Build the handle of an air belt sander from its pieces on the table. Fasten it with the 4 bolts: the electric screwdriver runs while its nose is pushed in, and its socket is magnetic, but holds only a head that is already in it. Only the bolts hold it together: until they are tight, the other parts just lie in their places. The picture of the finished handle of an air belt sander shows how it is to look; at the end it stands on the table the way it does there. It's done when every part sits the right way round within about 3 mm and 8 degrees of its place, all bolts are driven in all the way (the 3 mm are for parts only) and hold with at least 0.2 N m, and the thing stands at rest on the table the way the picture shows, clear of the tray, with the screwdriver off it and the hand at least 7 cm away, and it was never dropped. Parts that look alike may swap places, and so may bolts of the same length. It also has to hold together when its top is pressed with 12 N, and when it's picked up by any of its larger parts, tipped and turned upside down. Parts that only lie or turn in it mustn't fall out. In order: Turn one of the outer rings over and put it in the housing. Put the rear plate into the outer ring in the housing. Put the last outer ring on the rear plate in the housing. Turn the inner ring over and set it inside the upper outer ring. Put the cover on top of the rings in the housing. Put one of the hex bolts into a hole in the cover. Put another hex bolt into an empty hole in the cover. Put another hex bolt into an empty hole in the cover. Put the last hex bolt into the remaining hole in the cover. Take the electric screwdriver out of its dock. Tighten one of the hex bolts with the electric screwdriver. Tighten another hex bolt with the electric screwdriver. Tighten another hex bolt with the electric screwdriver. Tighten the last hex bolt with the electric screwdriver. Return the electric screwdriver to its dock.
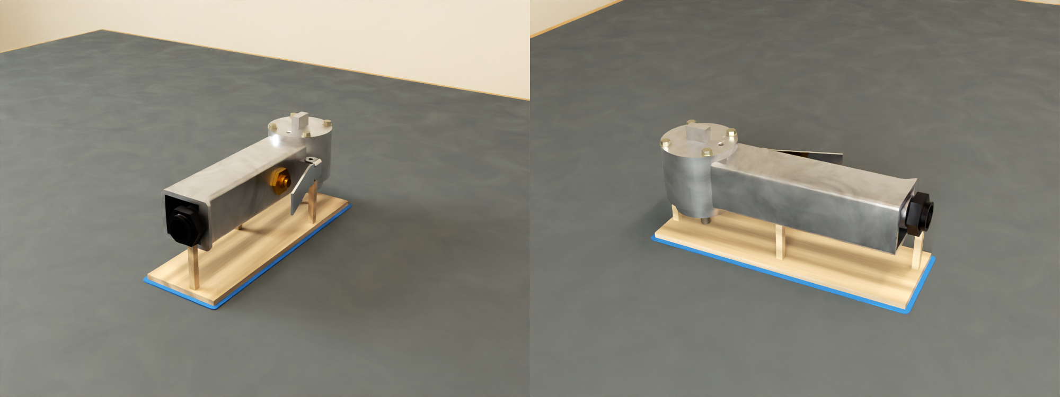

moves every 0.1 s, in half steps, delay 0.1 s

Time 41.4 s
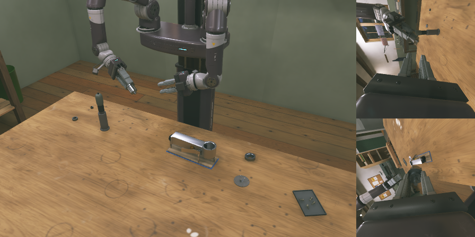C534 R443649535565550442466587537030e414552579 L477643519407526526520595477022e534559519

R493460512474476457500 L446474537527526527500
R493462512474482459500 L448478533523520521500
R493464512476486463500 L452482531515514513500
R495472510480490471500 L457488526508508508500
R498480508485494481500 L461494524
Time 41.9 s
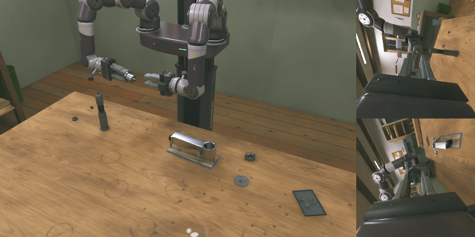C534 R441639538586509450496599510030e403566580 L462637528412502548500600496022e520570517

R500488504491498488500 L471498520
L483498511500498502500
R502498502 L492498504
L498498504
hold
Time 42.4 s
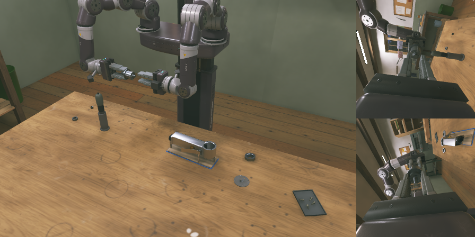C534 R441637539588500452503600505030e402571579 L456637531412500548498600497022e514571519

hold
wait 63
L498498502
L492498502500502500500
L486498505500506500500
L480498509500506500500
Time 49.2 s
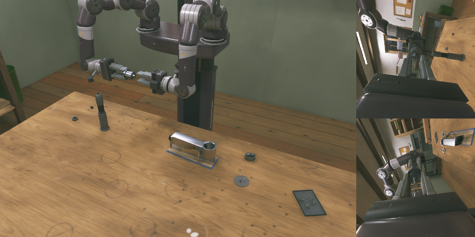C534 R441637539588500452503600505030e402571579 L454637531413500549498600497022e513571519

L478500509500504500500
L482500509
L490498509
L494498506
L498498504
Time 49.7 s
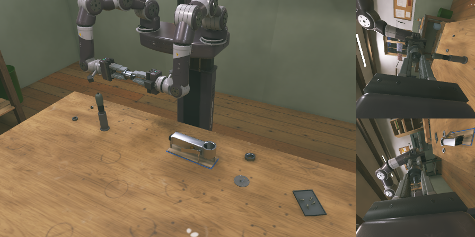C534 R441637539588500452503600505030e402571579 L449637533414500552498600497022e508571521

hold
L502498502500500500478
hold
hold
hold
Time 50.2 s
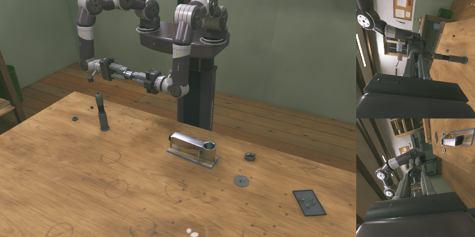C534 R441637539588500452503600505030e402571579 L449637533414500552499600497010e508571521

hold
hold
hold
hold
hold
hold
hold
hold
R502498502500498500500
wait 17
R502498502500500500515
R502498502500500500512
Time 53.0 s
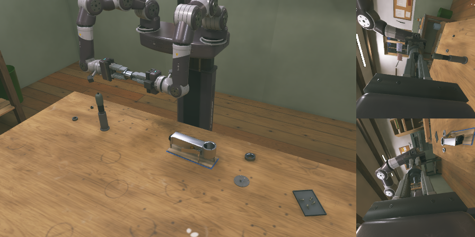C534 R441637539588500452503600505030e402571579 L449637533414500551499600497010e508571521

hold
L502498502500500502500
hold
R496498504 L504496500
R490498509 L510496495
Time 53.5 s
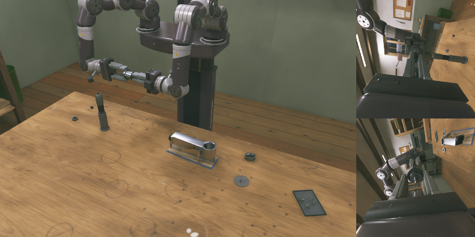C534 R441637539588500452503600505042e402571579 L449637533414500552499600497010e508571521

R481498515500500502500 L520498491
R471498522 L527498487500500500500
R461500526502500502500 L535500482498498496500
R453500527504502502500 L539504480497494490500
R455504524514506503500 L541510476495486482500
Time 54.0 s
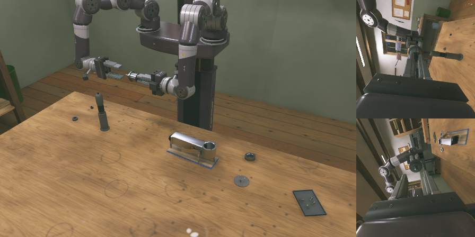C534 R432637544588501452502600506042e398571584 L456638529414503550502600496010e513571519

R461510520524510505500 L541516472493480474500
R469518516536516506500 L542518468492474468500
R473524511547524510500 L542518466492468462500
R476524509551530509500 L542520466492464462500
R476524509550534507500 L544522468492464462500
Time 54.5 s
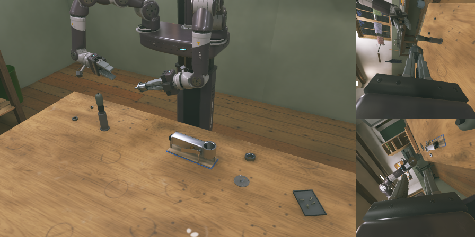C534 R423642548580520443500594533042e393565593 L466643521409529530529596493010e523559520

R475526511550538507500 L546522466494460464500
R475526511548540505500 L546520464496456466500
R477524511544544506500 L548518463498454468500
R477524511540548506500 L550518463502450470500
R477522513536552504500 L550518463505446476500
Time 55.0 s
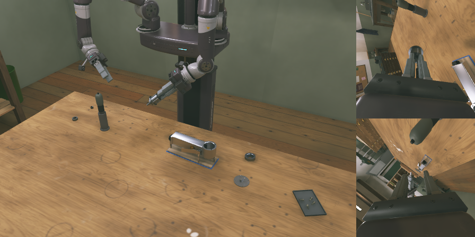C534 R415650551551554434520568571042e397552597 L480650509422562490561579510010e528547527

R473522513532554502500 L552518465503444478500
R473524513528556503500 L552516465501442480500
R473522513526560503500 L554516467501440482500
R473520513522560503500 L554516467499442484500
R473520513516562505500 L556516467499444484500
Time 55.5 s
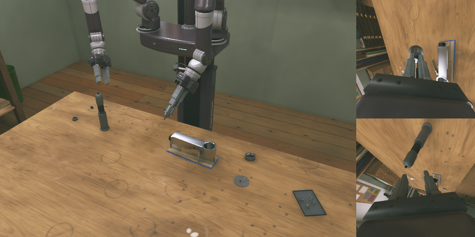C534 R408656554518573433555549568042e404546597 L493655500447575459561567543010e526543533

R471520514512562505500 L556516469503454480500
R471518516508564508500 L557516471509466476500
R471518518504564506500e526516457 L557518473517484473500
R473518519502562504500 L557518475526502469500
R479518523504558496500 L559520475530520468500
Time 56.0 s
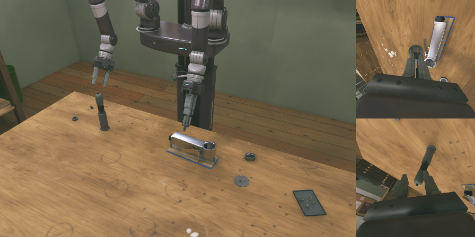C534 R399662559474579445586545525042e411547590 L510661491484587454556546569010e523544533

R485518527505554488500 L559520477532534470500
R493512522503540486500 L547510477523530479500e520508461
R499506512501522490500e506498494 L527502485511518489500e508498460
R499504510504512492500 L520504493506510494500
R501504510504510492500 L518506497506508494500
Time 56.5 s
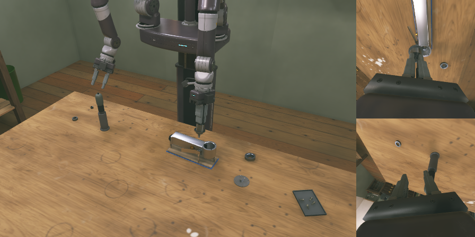C534 R397667564465585460593535492042e414549584 L522666485496597477577518561010e528544523

R503500510502510494500 L512500497506510496500e508508498
R503500510502510494500 L508500496508510500500
R500502508504510492500 L510502495508510500500
R500504508504510492500 L512502495506510498500
R501504510502510492500 L512502495506510496500
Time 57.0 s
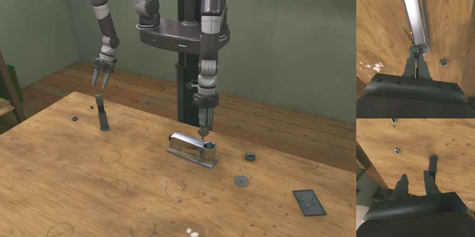C534 R397668566468588465595528484042e414548585 L525668484497599484583511555010e530547521

R503502510501510490500 L514502495506510496500
R503508522507524480500 L520510493512512495500
R506514534514544467500 L528520491520516495500
R508518540518552463500 L522528493516512497500
R508518540518556465500 L512534497508506500500
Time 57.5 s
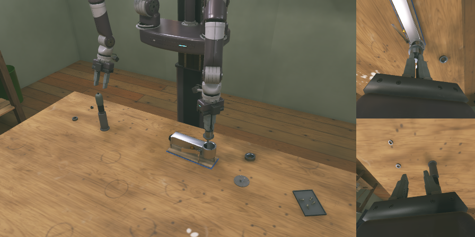C534 R398671572479596479591511461042e413546586 L530672481500600498589501545010e533552517

R508516538518552469500 L504532502504502500500
R506512534519542475500 L500526504
R503508526513532481500 L498520504
R505506518507520490500 L500512504
R503502512504510494500 L500502502
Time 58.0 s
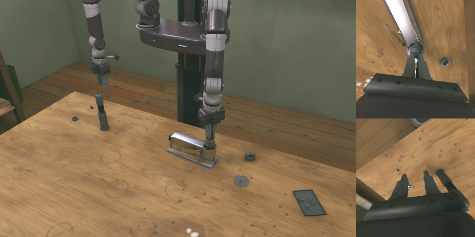C534 R399674580498600499570500428042e408548588 L531681481500600501590500544010e534561513

R500498506502504498500
L500496502
hold
hold
hold
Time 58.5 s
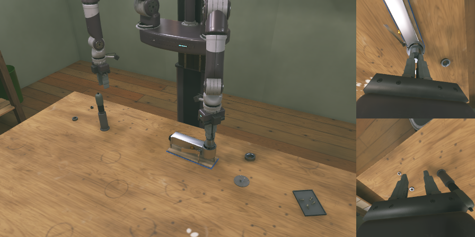C534 R400675581500600500567500426042e407548588 L531681481500600501590500544010e534562513

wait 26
L500498502498500498500
L500500502494498492500
L500500504491498490500
R500500502 L498500504491498490500
L498500506491498490500
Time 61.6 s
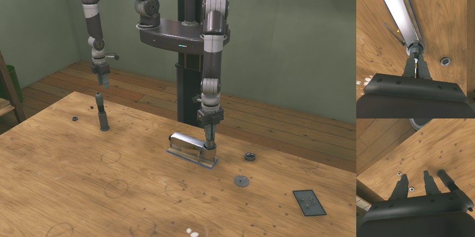C534 R400675581500600500567500426042e407548588 L531682481504600496589498545010e532562514

L498500506489498491500
L498502506492498492500
L498502504
L498502502
L500502502
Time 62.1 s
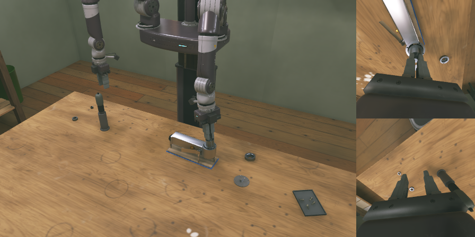C534 R400675581500600500567500426042e407548588 L530683482511599490588495547010e528563516

L500502502
L498498504
L498498504
L498500502500500502500
L500502502502500506500
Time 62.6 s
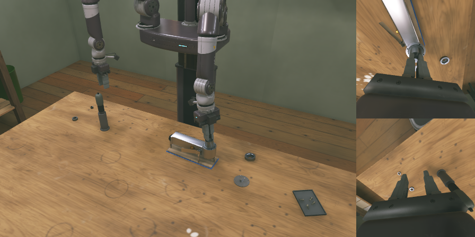C534 R400675580500600500567500426042e407548588 L530684482511599490588495547010e528563516

L500504502505500510500
L502504502505500510500
L506502498504500508500
L506502496504500508500
L504504498502500506500
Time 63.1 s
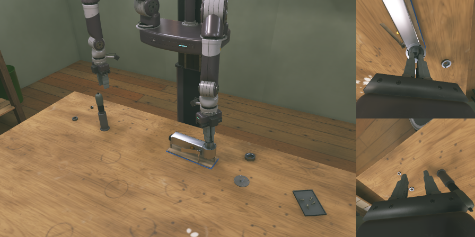C534 R400675580500600500567500426042e407548588 L530686482504600494588499547010e531565513

L504504500500500504500
L502504500
L500506502
L500508504
L500508504
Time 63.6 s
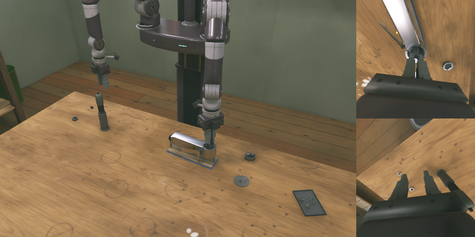C534 R400675580500600500567500426042e407548588 L531689481501600495588501547010e533567512

L500506504
L500506504
L500508504
L500508502
L500506502
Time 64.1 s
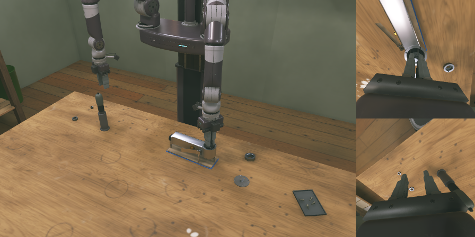C534 R400675580500600500567500426042e407548588 L531692482501600495588501547010e533570512

L500506502
L500506502
L498508502
L498514502
L500498502
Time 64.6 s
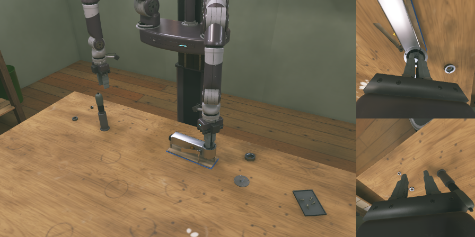C534 R400675581500600500567500426042e407548588 L531693481501600495588501547010e533572511

hold
hold
hold
hold
hold
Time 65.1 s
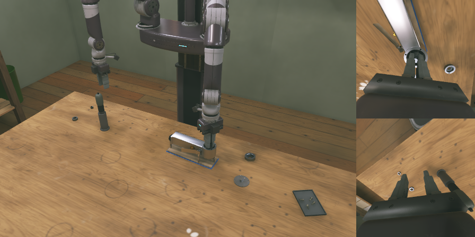C534 R400675580500600500567500426042e407548588 L531694481501600496588501547010e533572511

L500496502
L500494502
L500492502
L500496502
L500504502
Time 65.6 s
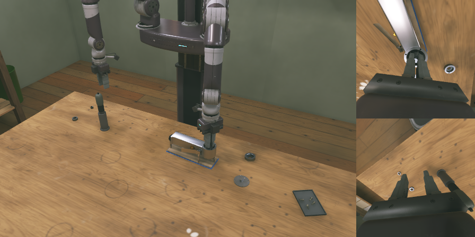C534 R400675580500600500567500426042e407548588 L531693481501600495588501547010e533571511

L500508502
L500508502
L500506504
hold
L500502502
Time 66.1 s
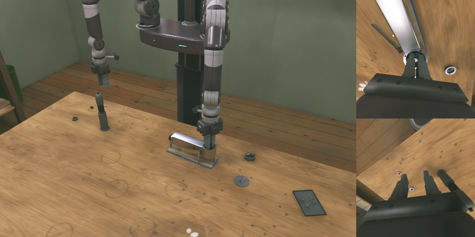C534 R400675581500600500567500426042e407548588 L531695482501600495588501547010e533573511

hold
hold
L500500500502500502514
L500500502502500502504
L500498502
L500492502498500500497
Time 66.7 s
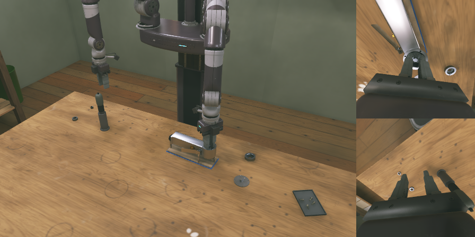C534 R400675581500600500567500426042e407548588 L531695482500600496588501547017e533574511

L502482502
L502470504
L502460502
L500460500
L500464500
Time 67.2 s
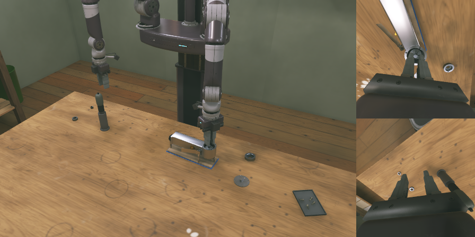C534 R400675581500600500567500426042e407548588 L531689482500600495588502547014e533568512

L500472500
L500484502
L500494502
hold
hold
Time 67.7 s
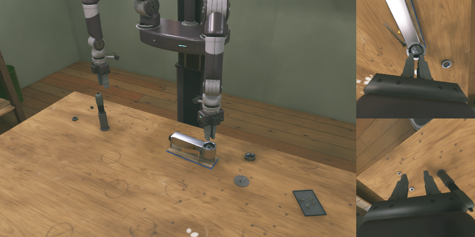C534 R400675581500600500567500426042e407548588 L531684481500600495588502547014e533563513

hold
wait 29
L506498502500500500540
L514502503500498500540
L528508505502494500524
L546516506502488500500
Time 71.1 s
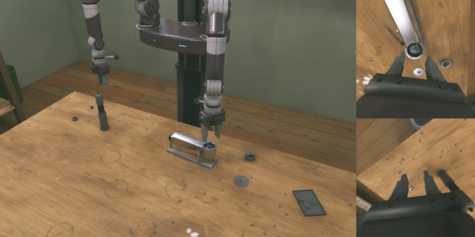C534 R400675581500600500567500426042e407548588 L533684482500600496588502548054e534563513

L564520507502484500500
L581522508502482500500
L589526509502480500500
L591528511500478500500
L591528511500478500500
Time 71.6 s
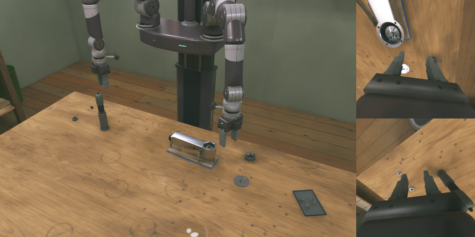C534 R400675580500600500567500426042e407548588 L553691483500600498579501562058e548569512

L589530509502478500500
L580530506502480500500
L566532504500484500500
L546534506500490498500
L526534505500494498500
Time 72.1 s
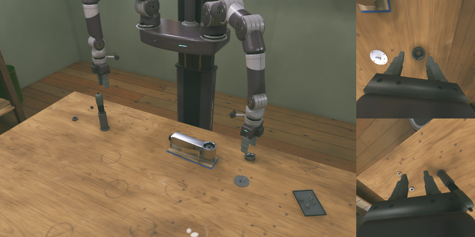C534 R400675580500600500567500426042e407548588 L573699485499600500567501574058e564579514

L512526503
L504516504
L500510502
hold
L500498502
